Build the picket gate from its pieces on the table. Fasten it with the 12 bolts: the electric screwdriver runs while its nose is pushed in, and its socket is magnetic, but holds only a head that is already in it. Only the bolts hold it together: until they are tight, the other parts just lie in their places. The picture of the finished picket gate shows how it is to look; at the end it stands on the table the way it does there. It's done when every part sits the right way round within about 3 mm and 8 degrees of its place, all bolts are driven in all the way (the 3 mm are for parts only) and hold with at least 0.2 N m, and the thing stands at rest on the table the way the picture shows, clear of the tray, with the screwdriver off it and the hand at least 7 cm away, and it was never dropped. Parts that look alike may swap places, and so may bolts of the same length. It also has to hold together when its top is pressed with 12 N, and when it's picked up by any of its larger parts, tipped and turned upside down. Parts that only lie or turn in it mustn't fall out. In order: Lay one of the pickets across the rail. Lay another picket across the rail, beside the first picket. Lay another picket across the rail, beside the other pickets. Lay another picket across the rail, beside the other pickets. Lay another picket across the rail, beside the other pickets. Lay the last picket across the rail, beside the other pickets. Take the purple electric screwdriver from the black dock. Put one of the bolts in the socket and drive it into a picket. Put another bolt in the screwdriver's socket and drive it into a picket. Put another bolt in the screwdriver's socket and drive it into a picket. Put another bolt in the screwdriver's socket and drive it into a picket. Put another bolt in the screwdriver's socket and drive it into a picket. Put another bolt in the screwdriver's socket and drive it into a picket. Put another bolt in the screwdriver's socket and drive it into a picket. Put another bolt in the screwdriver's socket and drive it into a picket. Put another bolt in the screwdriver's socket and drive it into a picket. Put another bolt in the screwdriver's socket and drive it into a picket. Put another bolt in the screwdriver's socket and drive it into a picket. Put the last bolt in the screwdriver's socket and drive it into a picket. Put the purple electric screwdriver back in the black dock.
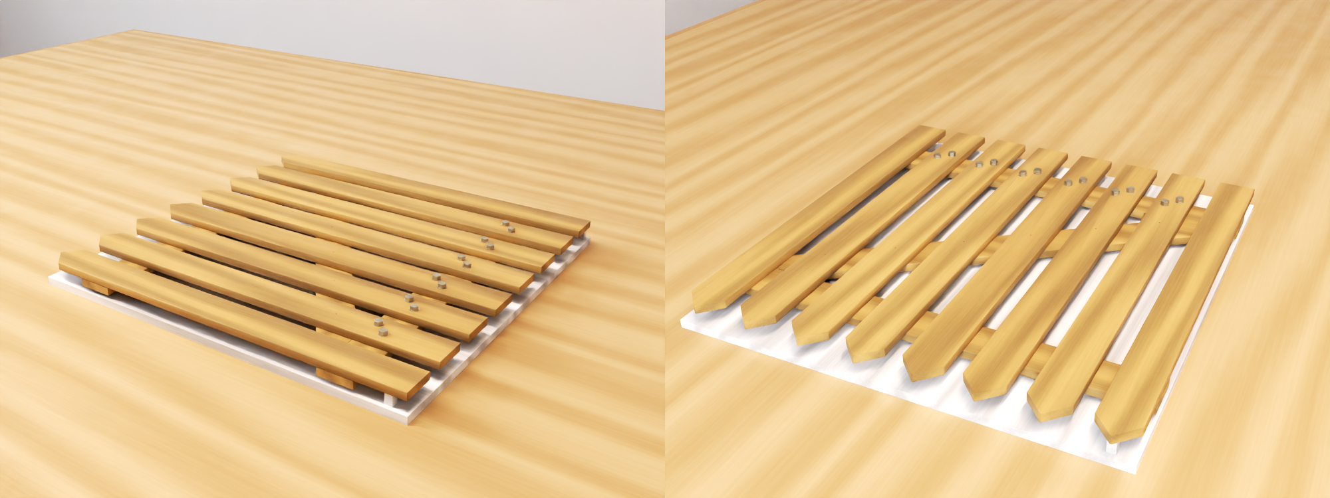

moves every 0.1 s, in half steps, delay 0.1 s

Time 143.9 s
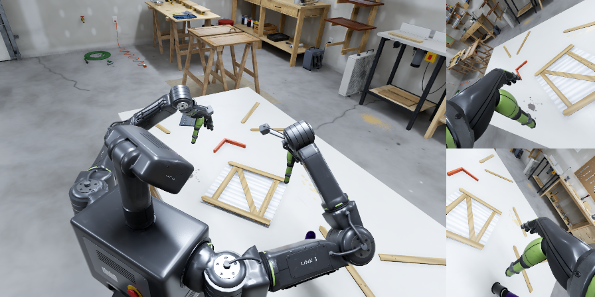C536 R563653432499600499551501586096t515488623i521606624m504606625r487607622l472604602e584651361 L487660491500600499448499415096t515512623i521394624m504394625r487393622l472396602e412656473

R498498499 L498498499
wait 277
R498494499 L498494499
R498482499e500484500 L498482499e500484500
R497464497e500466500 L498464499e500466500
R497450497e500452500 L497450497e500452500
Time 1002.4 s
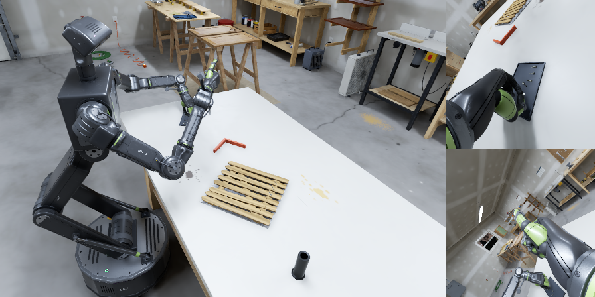C536 R483627573452489587587485547000t568593579i522536568m506531558r489529555l473536568e458684466 L453734653498600494436504577000t517461606i519448608m506457569r490459561l478460555e376679640

hold
hold
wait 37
L499494494496496499500
L502492488490492497500
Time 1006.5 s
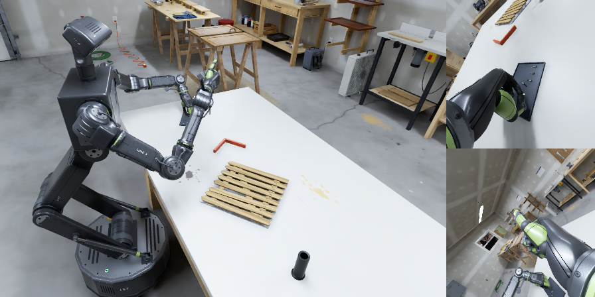C536 R483627573452489587587485547000t568593579i522536568m506531558r489529555l473536568e458684466 L453734652499600494436504577000t517461606i519448608m506457569r490459561l478460555e376679640

L504490483482486493500
L503488477478482492500
L503488474475478490500
L506488474472478490500
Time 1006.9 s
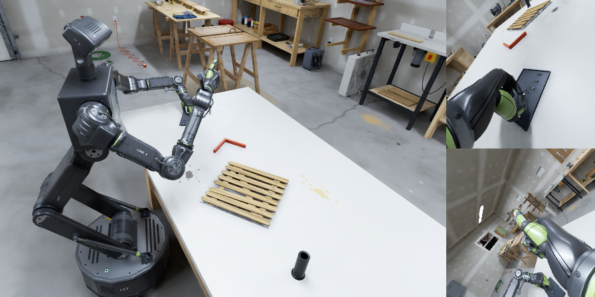C536 R483627573452489587587485547000t568593579i522536568m506531558r489529555l473536568e458684466 L455732648505598480428517568000t517461606i519448608m506457569r490459561l478460555e374680639

R497498497 L506486474472478490500
L506486474472478490500
L504488470471478492500
L505488468471478492500
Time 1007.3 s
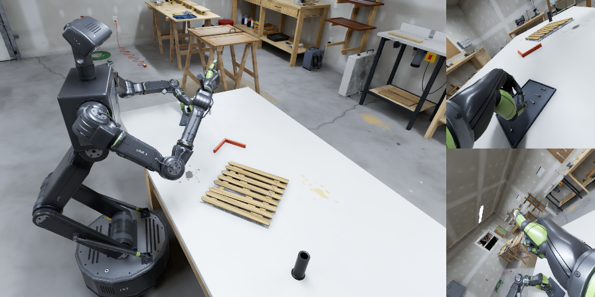C536 R483627573452489587587485547000t568593579i522536568m506531558r489529555l473536568e458684466 L457730642517591462420535549000t517461606i519448608m506457569r490459561l478460555e369685636

L508488468471478492500
L508488468471480492500
L508486468469480493500
R497496497 L507486467469480493500
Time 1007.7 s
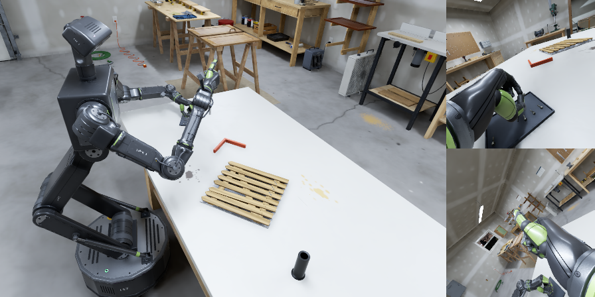C536 R483627573452489587587485547000t568593579i522536568m506531558r489529555l473536568e458684466 L459727635529579447417549527000t517461606i519448608m506457569r490459561l478460555e364691632

L508486465468480495500
L509486461467482496500e482524472
L510486459467484496500
L511486458467484499500
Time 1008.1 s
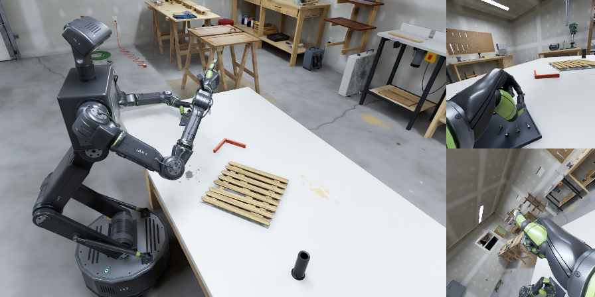C536 R483627573452489587587485547000t568593579i522536568m506531558r489529555l473536568e458684466 L462724628540564434417555503000t517461606i519448608m506457569r490459561l478460555e359697626

L513484456467484502500
L514482455466486503500
R497496497 L517482451465486508500
L518482450466488511500
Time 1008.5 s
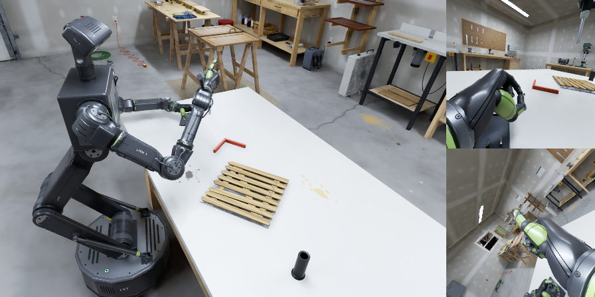C536 R483627573452489587587485547000t568593579i522536568m506531558r489529555l473536568e458684466 L465720618547547425417551480000t517461606i519448608m506457569r490459561l478460555e356702619

L519482446467490512500
R497498497 L520480444469490516500e488500498
L521480440469490519500
L523478441472490518500
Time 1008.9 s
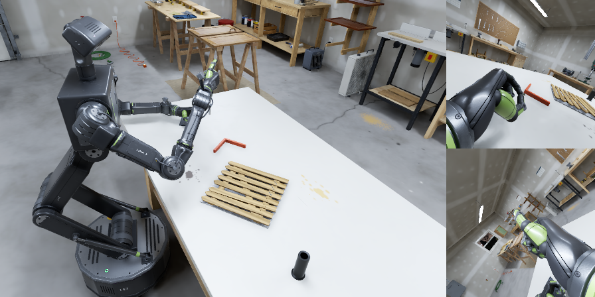C536 R483627573452489587587485547000t568593579i522536568m506531558r489529555l473536568e457684466 L470716607549533419414535462000t517461606i519448608m506457569r490459561l478460555e354703616

L525476438474488520500
R498496499 L525476435476488519500
L522476438479486516500
L520478444481484513500
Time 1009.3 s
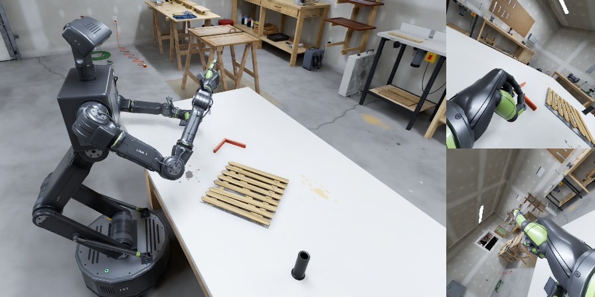C536 R483627573452489587587485547000t568593579i522536568m506531558r489529555l473536568e457684466 L476712593552524418414514450000t517461606i519448608m506457569r490459561l478460555e354700621

R497498497500498497500 L519480451485484509500e548432571
L516484456487482503500e553450546
L517488451487478500500
L517486447488474495500
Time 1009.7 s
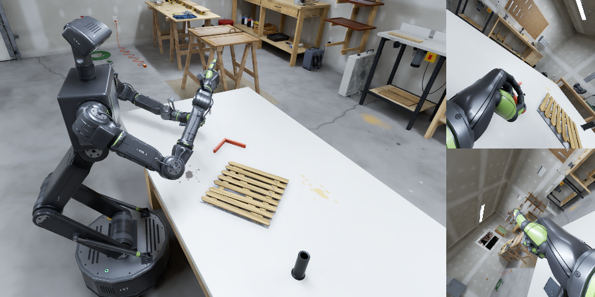C536 R483627573451489586587484547000t568593579i522536568m506531558r489529555l473536568e458684466 L481708584561517423421504438000t517461606i519448608m506457569r490459561l478460555e363687634

L518486443488472493500
L518484443486470489500
R497496497 L519486446486470483500
L518488450487470481500
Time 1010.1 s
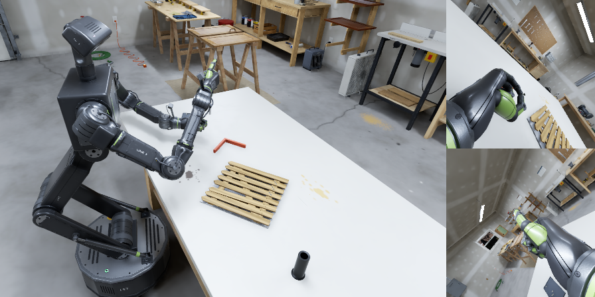C536 R483627573451489586587484547000t568593579i522536568m506531558r489529555l473536568e458684466 L486704571579503438438502421000t517461606i519448608m506457569r490459561l478460555e371700622

L517490454487472479500
L517490457487474479500
L517490460487476479500
L515490463488478480500
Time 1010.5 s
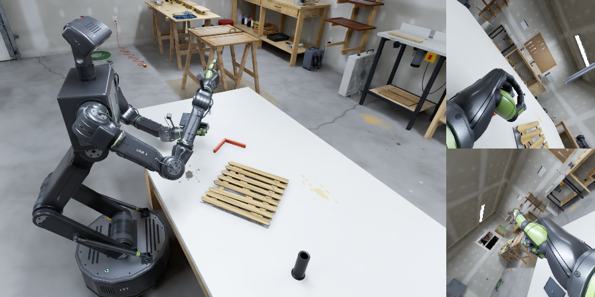C536 R483627573451489586587484547000t568593579i522536568m506531558r489529555l473536568e458684466 L490702564588487454453502412000t517461606i519448608m506457569r490459561l478460555e374709607

L509494474491484485500
L504494483493490489500
hold
hold
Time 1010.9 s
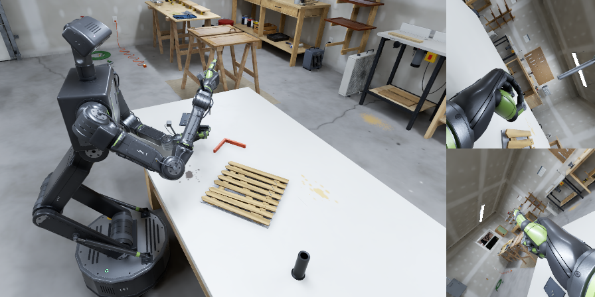C536 R483627573451489586587484547000t568593579i522536568m506531558r489529555l473536568e458684466 L493701559590475464463500407000t517461606i519448608m506457569r490459561l478460555e379714593

hold
hold
L498498499
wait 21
R497498500
R499506502498504499500
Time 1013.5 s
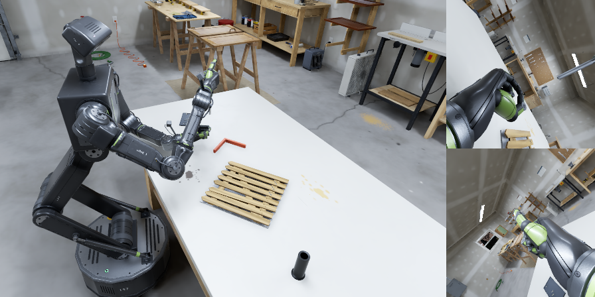C536 R483627573451489586587484547000t568593579i522536568m506531558r489529555l473536568e457684466 L493701559590476464463500407000t517461606i519448608m506457569r490459561l478460555e379714593

R499516502498512499500
R502532501500522500500
R503546505500530500500e462548508
R508554506500534500500
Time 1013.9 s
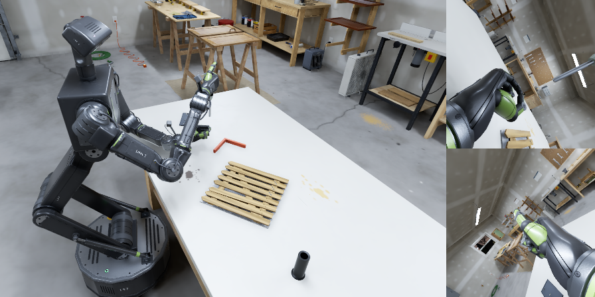C536 R484631573458489590590484540000t568593579i522536568m506531558r489529555l473536568e455688466 L493701559590476464463500407000t517461606i519448608m506457569r490459561l478460555e379714593

R508554506498534499500
R507544504498528499500
R504530501500520500500
R503518500500512500500
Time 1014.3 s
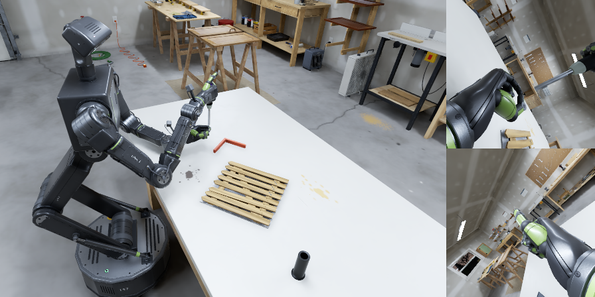C536 R487643575482489598597484516000t568593579i522536568m506531558r489529555l473536568e439702474 L493701560590476464463500407000t517461606i519448608m506457569r490459561l478460555e379714593

R500508500
R498502499
R498502499
hold
